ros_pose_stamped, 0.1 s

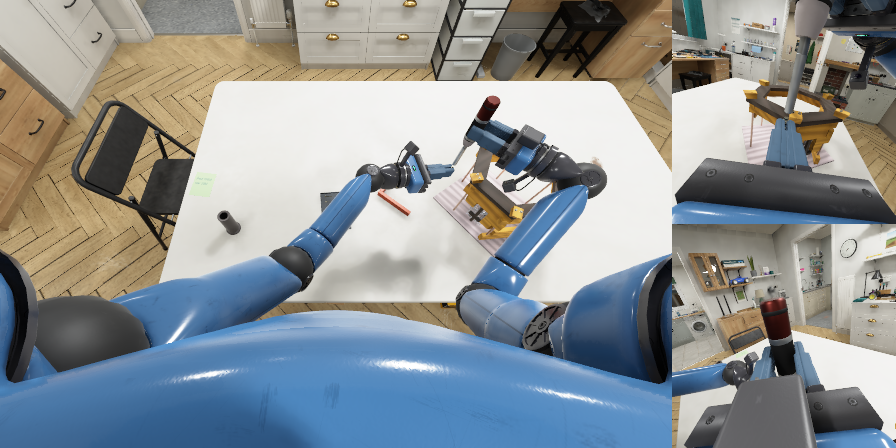R 548 -318 376, 64 77 1, 77 -64 0, 29. L 550 -306 219, 18 -98 -10, -98 -19 0, 2. Base. Head 0 64. Camera 93 0 826, 44 0 -90, 0 -100 0
right_pose: {position: {x: 0.5480, y: -0.3181, z: 0.3755}, orientation: {x: -0.638, y: -0.300, z: -0.641, w: 0.303}}
right_gripper: {position: 0.0294}
left_pose: {position: {x: 0.5497, y: -0.3058, z: 0.2194}, orientation: {x: 0.571, y: -0.472, z: 0.516, w: 0.429}}
left_gripper: {position: 0.0018}
base: {forward: 0.0000, left: 0.0000, turn_left: 0.000}
head: {pan: 0.001, tilt: 1.119}

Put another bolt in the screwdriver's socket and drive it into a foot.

right_pose: {position: {x: 0.5477, y: -0.3179, z: 0.3762}, orientation: {x: -0.637, y: -0.300, z: -0.642, w: 0.303}}
right_gripper: {position: 0.0000}
left_pose: {position: {x: 0.5490, y: -0.3049, z: 0.2250}, orientation: {x: 0.571, y: -0.473, z: 0.517, w: 0.429}}
left_gripper: {position: 0.0000}
base: {forward: 0.0000, left: 0.0001, turn_left: 0.000}
head: {pan: 0.004, tilt: 1.119}
